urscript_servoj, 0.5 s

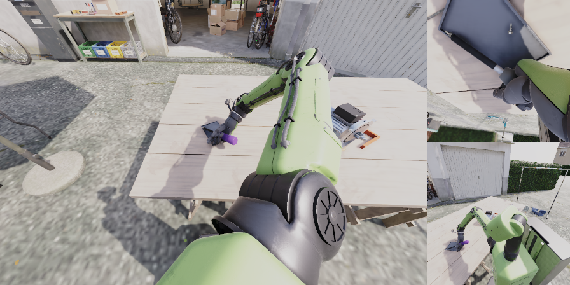R joints -53 108 83 67 -124, 396 -356 56, 22 98 4, -16 8 -98, 0, tips 22 61 119, 15 63 124, 6 39 72, -9 34 64. Torso joints 539. Base. Head -48 50. Camera 101 -58 530, 43 -48 -77, -74 -67 0
servoj([-0.9227, 1.8925, 1.4502, 1.1718, -2.1677])
rq_move(255)
set_thumb([0.022, 0.061, 0.119])
set_index([0.015, 0.063, 0.124])
set_middle([0.006, 0.039, 0.072])
set_ring([-0.009, 0.034, 0.064])
set_torso([0.539])
set_base([0.000, 0.000, 0.0000])
set_head([-0.8376, 0.8710])

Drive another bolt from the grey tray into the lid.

servoj([-0.9688, 1.9887, 1.4159, 1.1633, -2.1523])
set_thumb([0.015, 0.082, 0.105])
set_index([0.021, 0.032, 0.109])
set_middle([0.007, 0.039, 0.068])
set_ring([-0.009, 0.037, 0.061])
set_base([0.000, 0.000, 0.0004])
set_head([-0.8361, 0.8719])
